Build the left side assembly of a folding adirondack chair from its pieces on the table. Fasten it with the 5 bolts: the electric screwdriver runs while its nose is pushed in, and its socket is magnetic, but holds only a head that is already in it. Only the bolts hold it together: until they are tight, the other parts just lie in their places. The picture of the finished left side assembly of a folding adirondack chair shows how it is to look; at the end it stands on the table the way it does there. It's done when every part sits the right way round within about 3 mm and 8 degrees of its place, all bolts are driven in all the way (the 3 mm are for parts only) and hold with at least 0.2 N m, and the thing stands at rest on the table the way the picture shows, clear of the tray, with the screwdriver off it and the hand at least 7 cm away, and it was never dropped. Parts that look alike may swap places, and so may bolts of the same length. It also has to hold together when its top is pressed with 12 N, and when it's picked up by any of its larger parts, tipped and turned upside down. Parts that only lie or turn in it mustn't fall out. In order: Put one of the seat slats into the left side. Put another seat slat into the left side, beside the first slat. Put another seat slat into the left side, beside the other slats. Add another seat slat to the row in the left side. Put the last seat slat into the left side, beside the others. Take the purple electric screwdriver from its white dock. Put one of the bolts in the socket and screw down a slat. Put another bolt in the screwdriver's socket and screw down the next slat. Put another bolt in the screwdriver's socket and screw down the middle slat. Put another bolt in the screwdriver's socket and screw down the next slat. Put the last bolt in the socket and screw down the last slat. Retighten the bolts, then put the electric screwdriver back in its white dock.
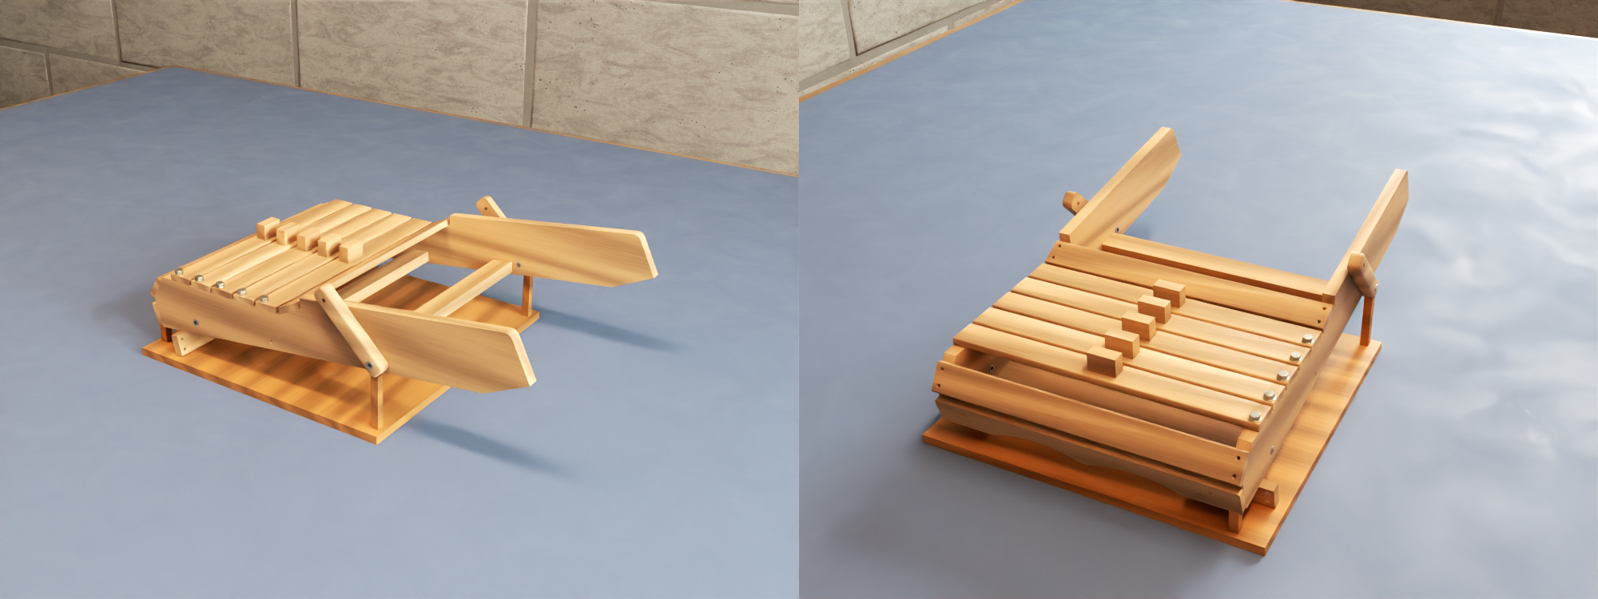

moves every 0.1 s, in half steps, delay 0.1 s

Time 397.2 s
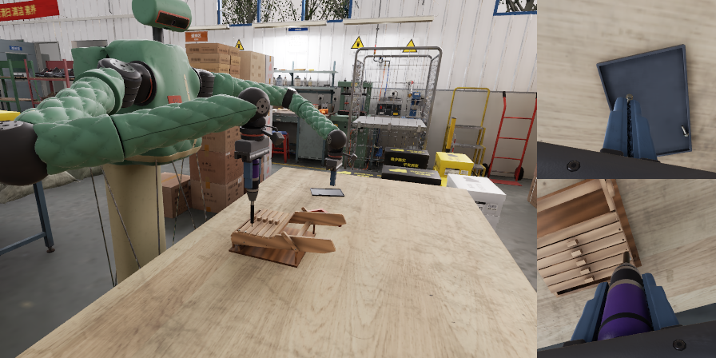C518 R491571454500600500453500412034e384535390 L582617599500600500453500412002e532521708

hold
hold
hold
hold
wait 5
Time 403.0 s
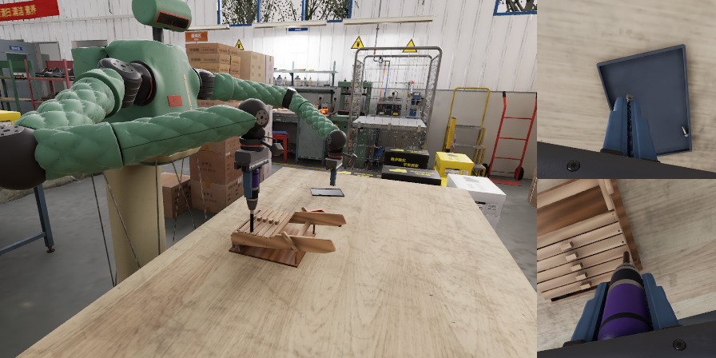C518 R491578455500600500453500412034e383538391 L582617599500600500453500412002e532521708

R498508501
R498506501
R498506501
hold
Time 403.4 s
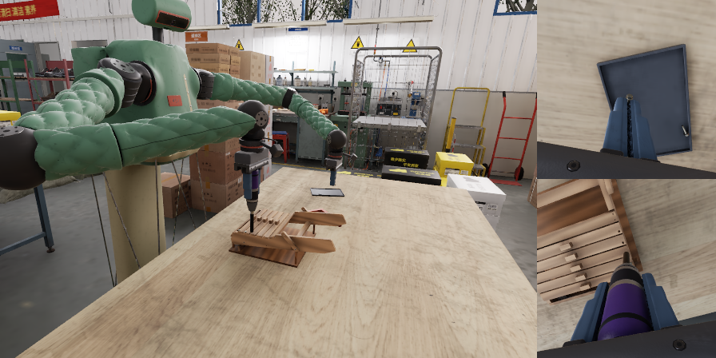C518 R491579455500600500453500411033e383538391 L582617599500600500453500412002e532521708

hold
R498504501
hold
hold
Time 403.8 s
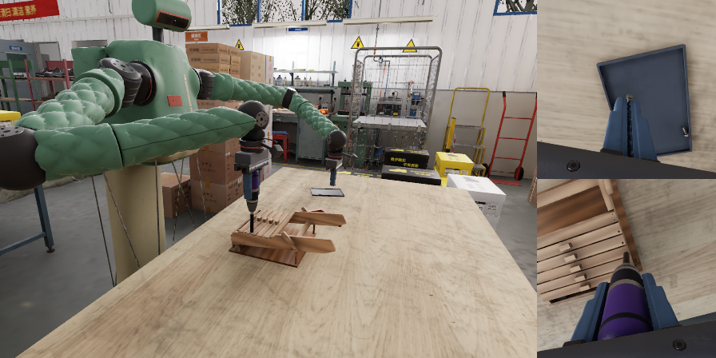C518 R491579455500600500453500412034e383538391 L582617599500600500453500412002e532521708

hold
hold
hold
R496504502
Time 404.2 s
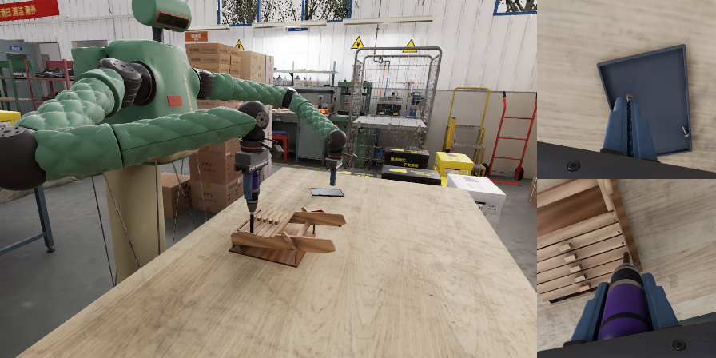C518 R491579455500600500453500412034e383538391 L582617599500600500453500412002e532521708

hold
hold
hold
R498504501
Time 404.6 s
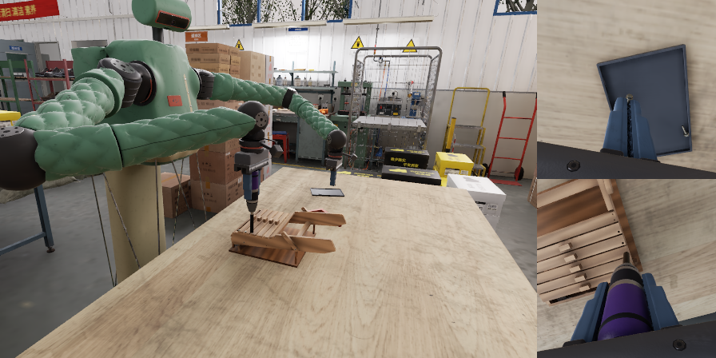C518 R491579455500600499453500412034e383538391 L582617599500600500453500412002e532521708

hold
hold
hold
hold
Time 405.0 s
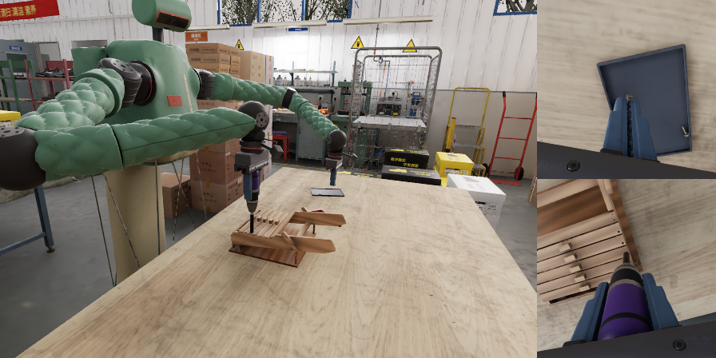C518 R491580455500600500453500412034e383538391 L582617599500600500453500412002e532521708

R496504502
hold
hold
R498504501
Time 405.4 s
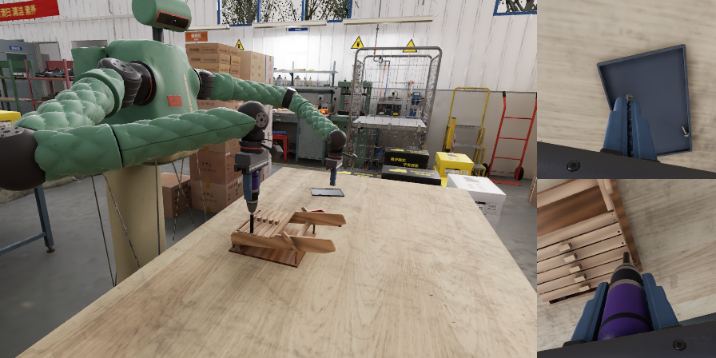C518 R491580455500600499453500412034e383538391 L582617599500600500453500412002e532521708

hold
hold
hold
hold
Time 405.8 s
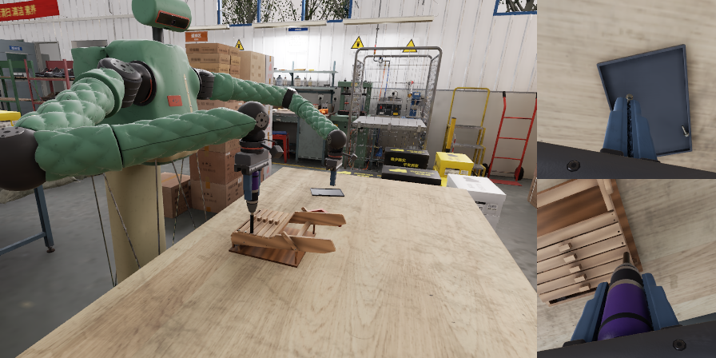C518 R491580455500600500453500412034e383538391 L582617599500600500453500412002e532521708

R496504502
hold
hold
R498504501
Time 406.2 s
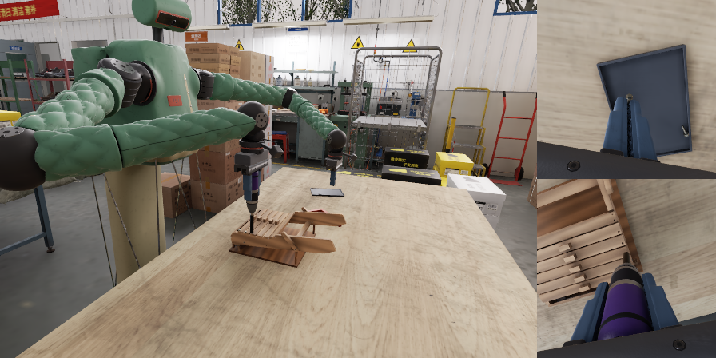C518 R491580455500600499453500412034e383538391 L582617599500600500453500412002e532521708

hold
hold
hold
hold
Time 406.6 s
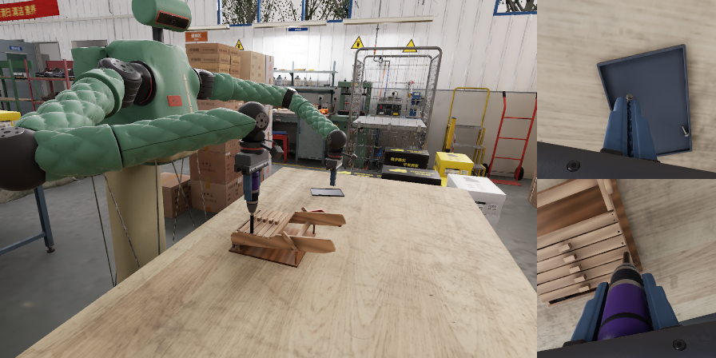C518 R491580455500600500453500412034e383538391 L582617599500600500453500412002e532521708

R498504501
hold
hold
R496504502
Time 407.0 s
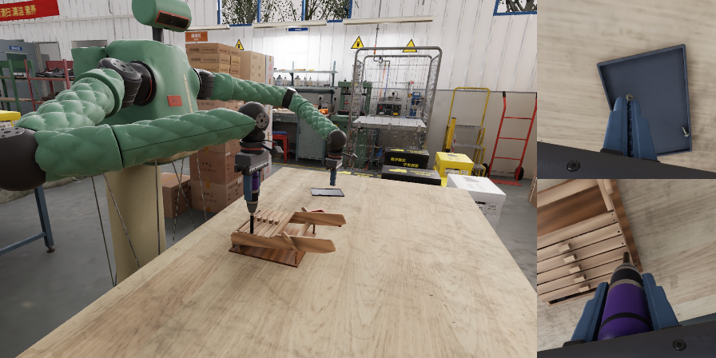C518 R491580455500600500453500412034e383538391 L582617599500600500453500412002e532521708

hold
R498504501
R498506501
hold
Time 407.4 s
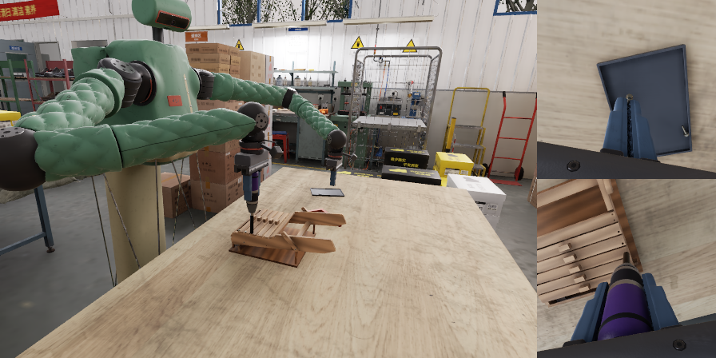C518 R491580455500600500454500411034e383538391 L582617599500600500453500412002e532521708

hold
hold
hold
hold
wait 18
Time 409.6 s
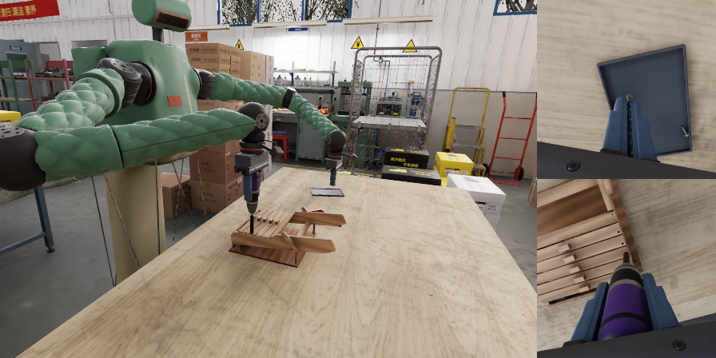C518 R491580455500600500453500412034e383538391 L582617599500600500453500412002e532521708

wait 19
R497500499 L496490495499502498500
R498494496 L490478487497504499500
R500490491504500500500 L478468470492506497500
R503494481512500503500 L461466447487510495500
R506498473519500505500 L449472429483516492500e510502483
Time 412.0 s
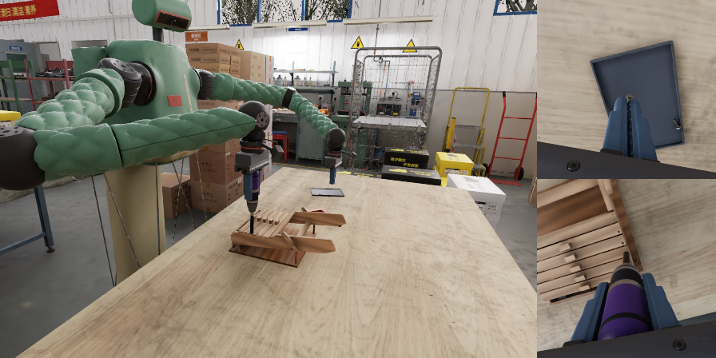C518 R492579454499600503454502411034e382538390 L580613595501600497451498413002e532521709

R508500468525500507500 L442478418479520492500
R509502465526500508500 L439482416475522489500
R508504468528500509500 L438488414472524486500
R507504471527500508500 L440488413469526485500e510520483
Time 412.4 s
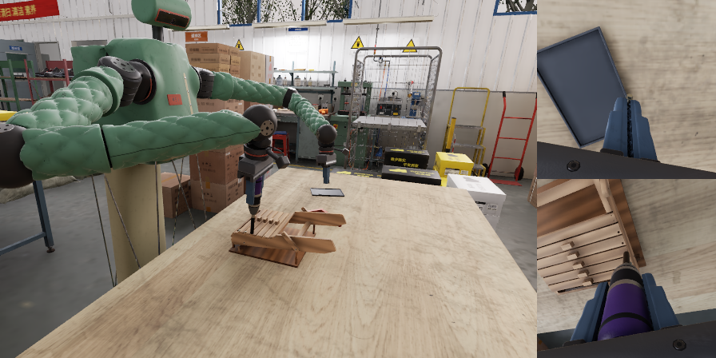C518 R493580447493597524453518414034e379537390 L568608578507598482438490422002e533523706

R507504475526500508500e510514502 L440490413469528483500
R506502480521500508500 L439490411469528479500
R505498487515500504500 L438488409471528478500
R501494493512500501500 L439494411470526476500
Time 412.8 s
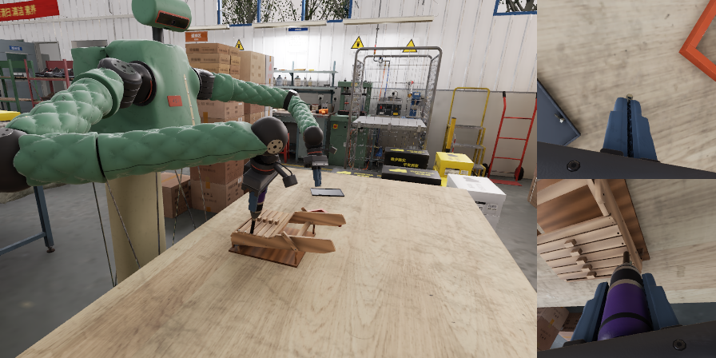C518 R495581443487591540452529418034e379538391 L558607562512592462425484436002e534525704

R499486498 L440494415470524476500
R500478504501500502500 L440494413472524475500
R503468512 L440492413473522475500
R513460525 L442492414476518476500
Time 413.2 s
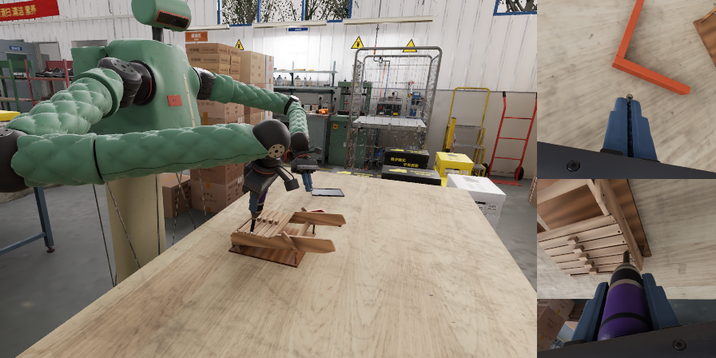C518 R495579442486589544451533419034e380538391 L544606541519578440411488456002e536537696

R529458546 L442494418479516477500
R545460568 L444492422482514479500
R553468580 L454492435485510485500
R554472588502500499500 L461492447488506488500
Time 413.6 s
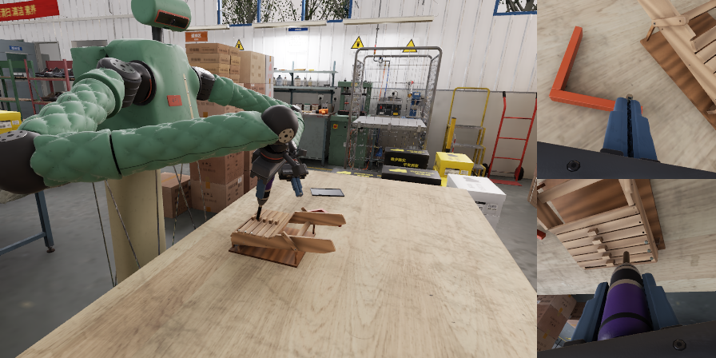C518 R501573450486589544451533419034e388540392 L534605526522567429406496466002e537546688

R552478588 L473494464492504492500
R552482588 L481494478496502495500
R554484588
R553486586 L496498500
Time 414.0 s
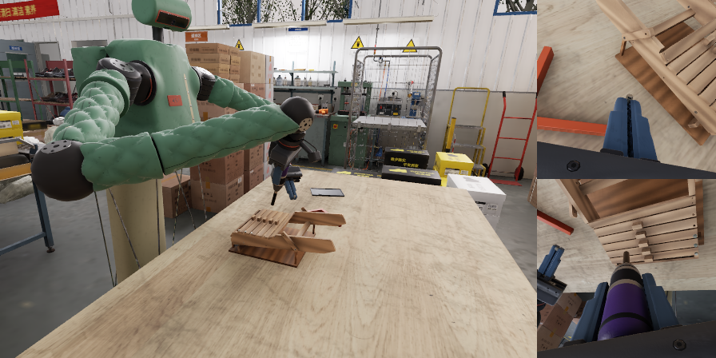C518 R512569467486588545451533419034e405544396 L528604517524561425405500470002e538552681

R553486586
R553488586
R549492581 L499496503
R543496577
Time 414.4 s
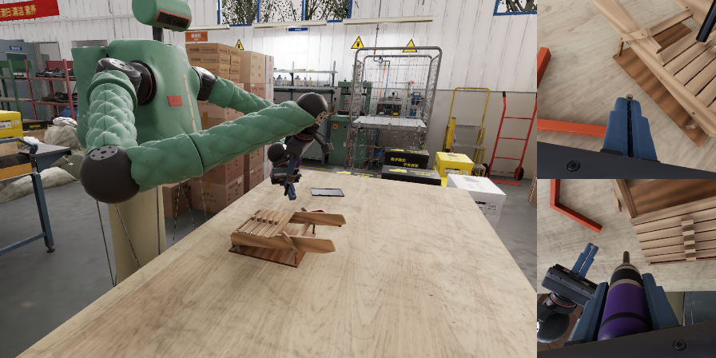C518 R523567485486588545451533419034e422548403 L527604516524561425405500470002e538553680

R535500565
R524506550
R511510535
R502510519
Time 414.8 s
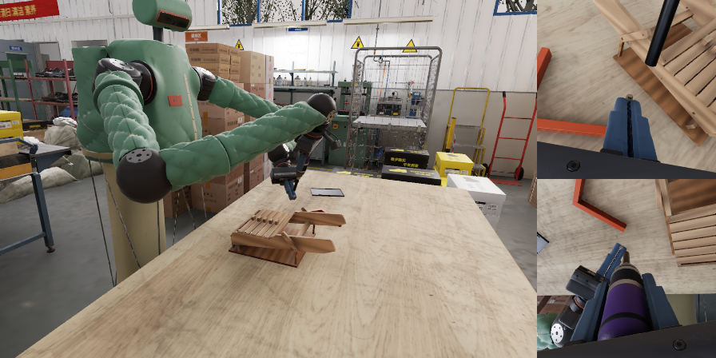C518 R531568498486588545451533419034e435550410 L528604516524561425405500470002e538553680

hold
hold
hold
hold
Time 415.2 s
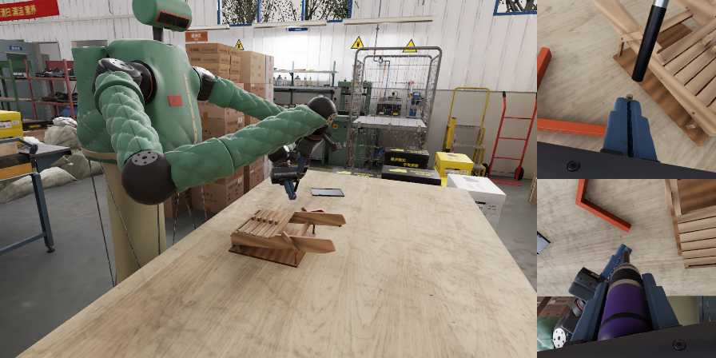C518 R532570501486588545451533419034e436551411 L528604517524561425405500470002e538553680

hold
L498498501
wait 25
R499498503
R498506505
R499514507
R500516509498500501500
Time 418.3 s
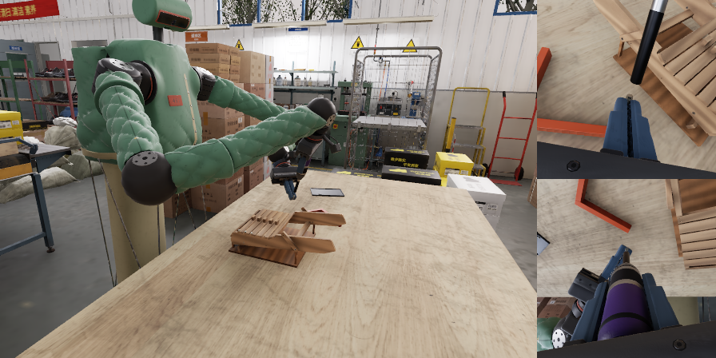C518 R532571501486588545451533419034e436552411 L528604516524561425405500470002e538553680

R499512507
L498496501
R496498502
hold
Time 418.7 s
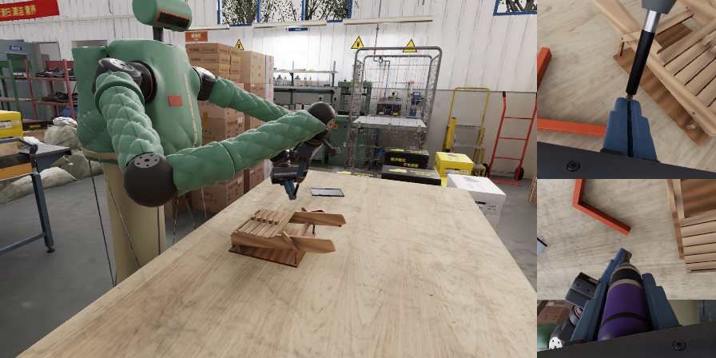C518 R532574502486589544451532419034e436553412 L528603516524561425405500470002e538553680

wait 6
R498496501
R497500503
hold
hold
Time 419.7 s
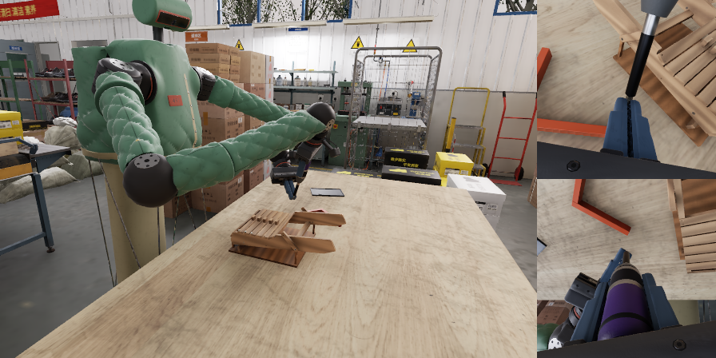C518 R532575503486589544451532419034e436553412 L528603516524561425405500470002e538553680

R498496501501488493500
R498498501506462480500
R498498501511440471500
R498500501511430467500
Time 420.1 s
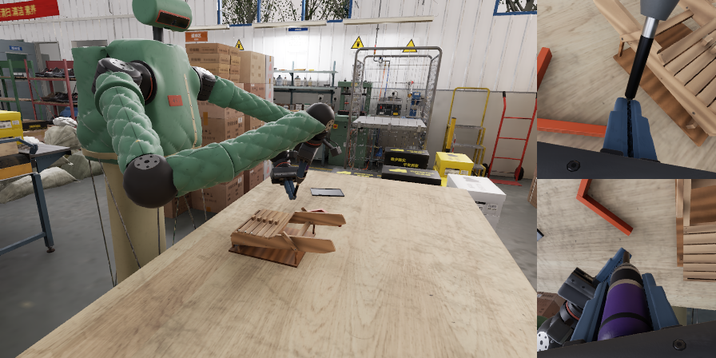C518 R532575503486589544469538413034e436554412 L528603516524561425405500470002e538553680

R498498501511432465500
R496498502511432465500
R496498502511432465500
R498498501512430464500
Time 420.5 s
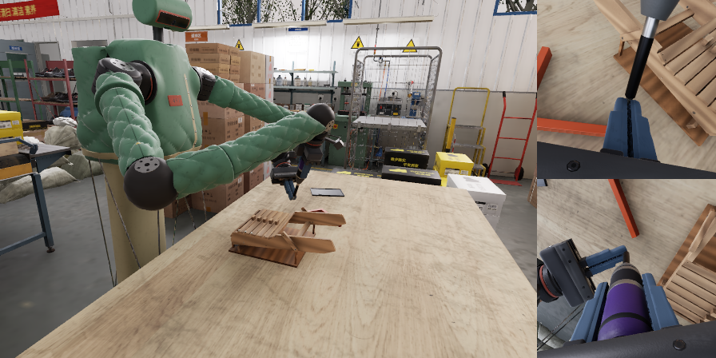C518 R532575503486589544523546414034e436555412 L528604517524561425405500470002e538553680

R498498501512428464500
R499498503511430465500
R499496503511432465500
R499498503511432465500
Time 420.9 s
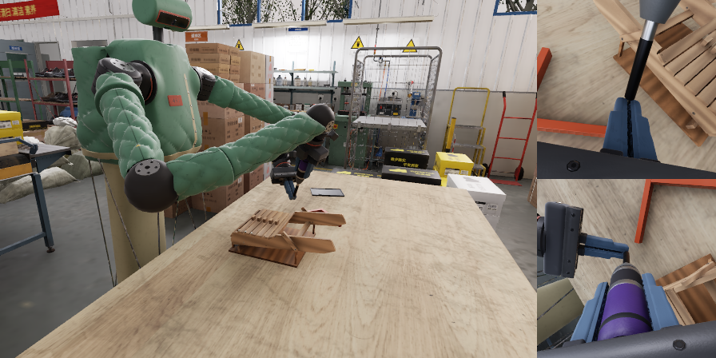C518 R532575503486589544571540442034e436557413 L528603516524561425405500470001e538553680

R498498501508452474500
hold
R498496501
hold
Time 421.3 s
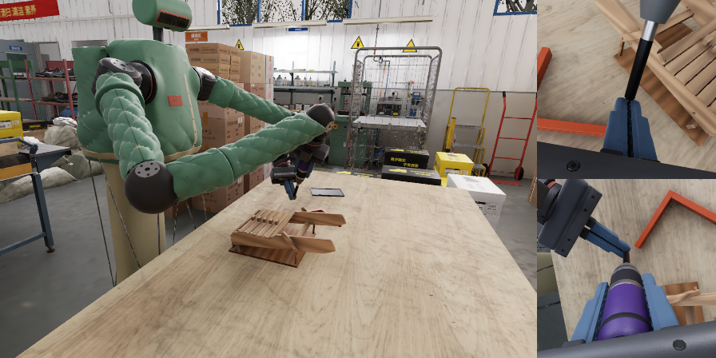C518 R532575502486588544589531466034e436558413 L528604516524561425405500470002e538553680

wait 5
L498498501500500500515
L498498501500500500510
hold
hold
R498494501
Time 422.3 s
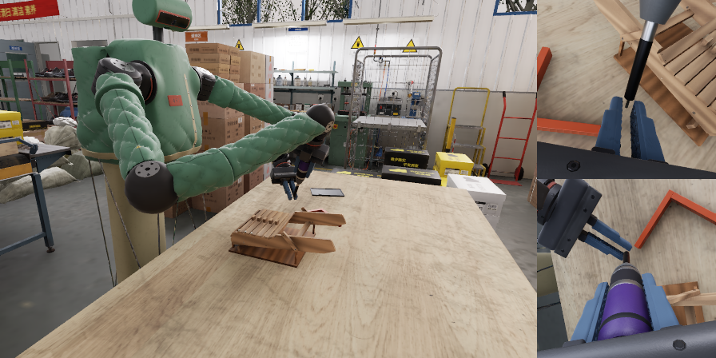C518 R532576503487589545589531466034e436558413 L528604517524561425405500470012e538553680

R500484496
R502474490
R502468486
R501470487
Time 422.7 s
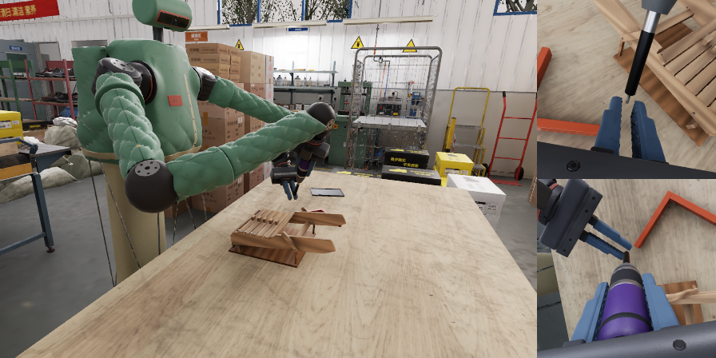C518 R532573502487589545589531466034e436557413 L528604516524561425405500470012e538553680

R500478491
hold
hold
hold
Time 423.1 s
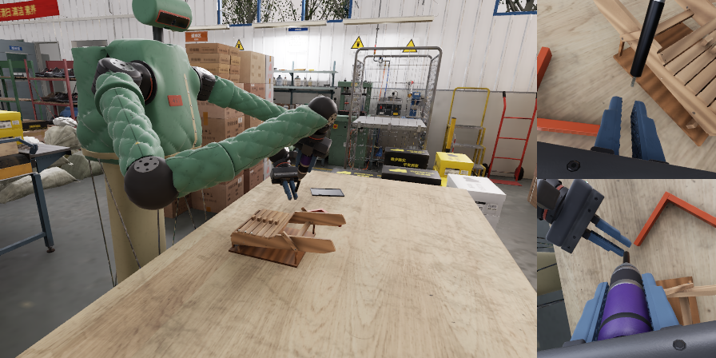C518 R533570500487589545589531466034e436555412 L528604517524561425405500470012e538553680

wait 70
R494490496 L500496509501498502511
R488480488497500499500 L505494522500496504500
R478472470495500498500 L515494539500488515500
R464472453489500496500 L524498555503476531500
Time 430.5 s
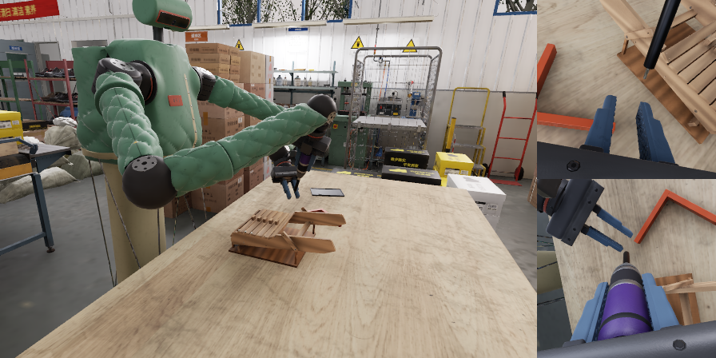C518 R531568498487589543589530466034e435554412 L529603519524562425405498468023e538552682

R453476438485500496500 L531502565505462546500
R446480432482500495500 L534506568507452556500
R444482428480500494500 L539510573508442562500
R444486433478500494500 L539508568510438561500
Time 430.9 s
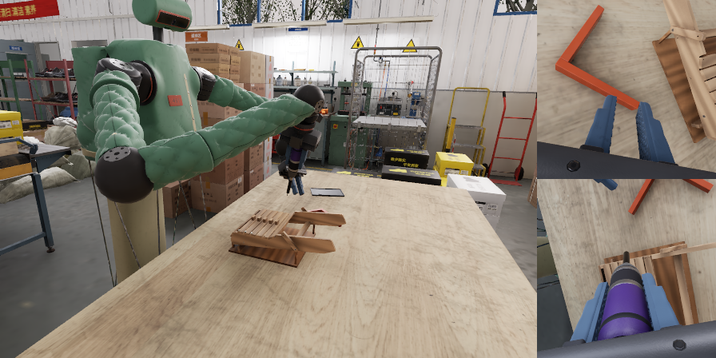C518 R522564485490594533590523463034e426548404 L536604533521572434424470442023e534548692

R442488434478500494500 L538510566511432561500
R443490436478498494500 L535508563512430556500
R443494436477498493500 L534508562513426553500
R442498434477500493500e436470474 L531508561516424550500
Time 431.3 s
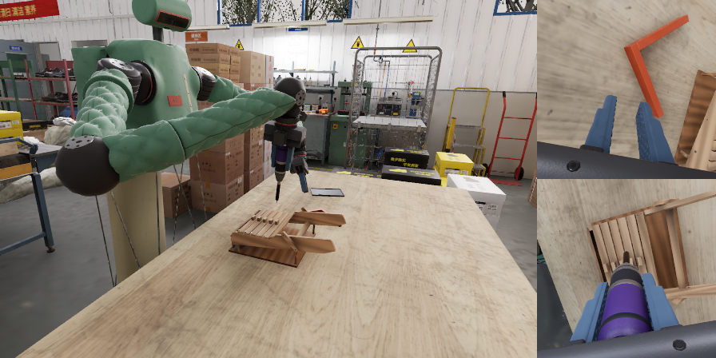C518 R511563471495598518591512461034e412542397 L543607546516585449478453415023e531547699

R443502436480500494500 L533510560516422546500
R446506437483500497500 L534510562517420543500
R454514446486500498500 L535508563517418538500
R465524454490500498500 L535510563520418535500
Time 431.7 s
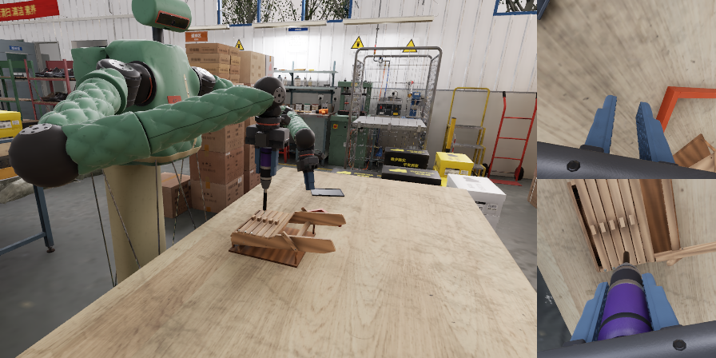C518 R498565457499600503591502459034e393535391 L551609560510595469549468419023e529548702

R479526472495500498500 L535510563521418528500e504498494
R489524485 L539512568522416525500
R494516496 L540514570522418521500
L538520571521424517500
